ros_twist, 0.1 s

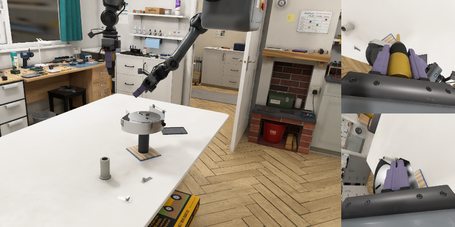R 475 -84 255, 22 87 -44, 58 -48 -66, 2. L 547 37 417, -1 0 -100, 27 -96 0, 36. Base. Camera -260 1127 652, 38 -86 -33, -91 -42 6

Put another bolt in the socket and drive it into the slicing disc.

right_twist: {linear: {x: 0.101, y: 0.130, z: 0.011}, angular: {x: 0.19, y: -1.34, z: 0.50}}
right_gripper: {position: 0.000}
left_twist: {linear: {x: 0.000, y: 0.000, z: 0.000}, angular: {x: 0.00, y: 0.00, z: 0.00}}
left_gripper: {position: 0.027}
cmd_vel: {linear: {x: 0.000, y: 0.000}, angular: {z: 0.00}}
